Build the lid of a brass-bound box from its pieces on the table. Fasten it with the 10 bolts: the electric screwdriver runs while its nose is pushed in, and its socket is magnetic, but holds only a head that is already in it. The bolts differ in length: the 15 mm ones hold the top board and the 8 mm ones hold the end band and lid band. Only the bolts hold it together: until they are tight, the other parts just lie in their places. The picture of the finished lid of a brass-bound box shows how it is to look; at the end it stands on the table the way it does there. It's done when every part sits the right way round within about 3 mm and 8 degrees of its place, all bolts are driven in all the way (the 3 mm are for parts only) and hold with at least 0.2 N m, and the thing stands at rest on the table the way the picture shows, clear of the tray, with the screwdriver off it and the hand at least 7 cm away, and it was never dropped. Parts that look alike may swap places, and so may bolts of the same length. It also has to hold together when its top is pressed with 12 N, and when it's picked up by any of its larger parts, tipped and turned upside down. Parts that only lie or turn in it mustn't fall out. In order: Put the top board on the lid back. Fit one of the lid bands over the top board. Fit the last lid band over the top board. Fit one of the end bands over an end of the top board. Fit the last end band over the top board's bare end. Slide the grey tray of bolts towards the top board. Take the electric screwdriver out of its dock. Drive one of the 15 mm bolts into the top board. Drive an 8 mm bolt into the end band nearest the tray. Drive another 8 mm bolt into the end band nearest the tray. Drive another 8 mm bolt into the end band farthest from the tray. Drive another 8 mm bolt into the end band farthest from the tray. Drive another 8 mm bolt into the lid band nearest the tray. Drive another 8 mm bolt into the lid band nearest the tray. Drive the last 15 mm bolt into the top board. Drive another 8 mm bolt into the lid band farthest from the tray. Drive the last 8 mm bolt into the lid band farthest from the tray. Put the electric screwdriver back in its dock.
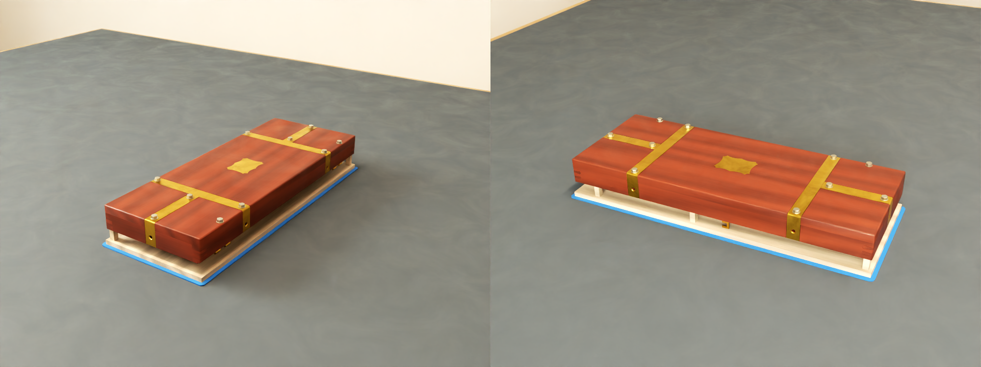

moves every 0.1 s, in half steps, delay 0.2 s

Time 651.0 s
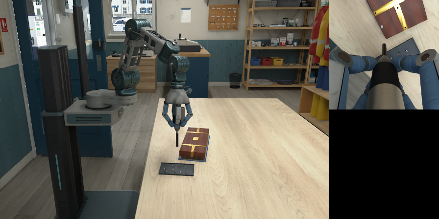C516 R509602544497600494511494401025t500473656i529500656m500517657r484500657e468502594

R468526445t501527485i454492467m505471480r531489478
R483532470t501527485i454492467m505471480r531489478
R496530490t501527485i454492467m505471480r531489478
R501518501t501527485i454492467m505471480r531489478
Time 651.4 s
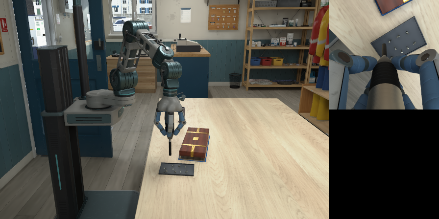C516 R502608533497600494511495401025t500473656i529500656m500517657r484500657e467504585

Rt501527485i454492467m505471480r531489478
Rt501527485i454492467m505471480r531489478
Rt501527485i454492467m505471480r531489478
Rt501527485i454492467m505471480r531489478
R500498500t501527485i454492467m505471480r531489478
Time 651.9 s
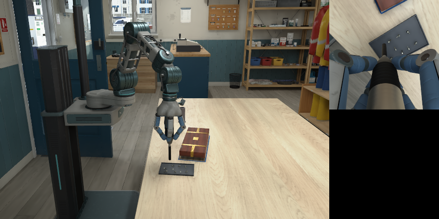C516 R503610533497600494511494401025t500473656i529500656m500517657r484500657e468505584

Rt501527485i454492467m505471480r531489478
Rt501527485i454492467m505471480r531489478
Rt501527485i454491467m505471480r531489478
Rt501527485i454491467m505471480r531489478
Rt501527485i454491467m505471480r531489478
Rt501527485i454491467m505471480r531489478
Rt501527485i454491467m505471480r531489478
Rt501527485i454491467m505471480r531489478
Rt501527485i454491467m505471480r531489478
Rt501527485i454491467m505471480r531489478
Rt501527485i454491467m505471480r531489478
Rt501527485i454491467m505471480r531489478
Rt501527485i454491467m505471480r531489478
Rt501527485i454491467m505471480r531489478
Rt501527485i454491467m505471480r531489478
Rt501527485i454491467m505471480r531489478
Rt501527485i454491467m505471480r531489478
Rt501527485i454491467m505471480r531489478
Rt501527485i454491467m505471480r531489478
Rt501527485i454491467m505471480r531489478
Rt501527485i454491467m505471480r531489478
Rt501527485i454491467m505471480r531489478
Rt501527485i454491467m505471480r531489478
Rt501527485i454491467m505471480r531489478
Rt501527485i454491467m505471480r531489478
Rt501527485i454491467m505471480r531489478
Rt501527485i454491467m505471480r531489478
Rt501527485i454491467m505471480r531489478
Rt501527485i454491467m505471480r531489478
Rt501527485i454491467m505471480r531489478
Rt501527485i454491467m505471480r531489478
Rt501527485i454491467m505471480r531489478
R500498500t501527485i454491467m505471480r531489478
R504510496t501527485i454491467m505471480r531489478
R512524492t501527485i454491467m505471480r531489478
R515528489t501527485i455491467m505471480r531489478
R512522492t501527485i455491467m505471480r531489478
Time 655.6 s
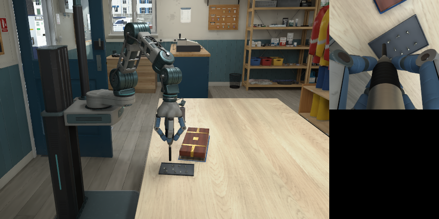C516 R504613532497600494511494401025t500473656i529500656m500517657r484500657e469507582

R506514497t501527485i455491467m505471480r531489478
R506508500t501527485i455491467m505471480r531489478
R510504502t501527485i455491467m505471480r531489478
R517504506t501527485i455491467m505471480r531489478
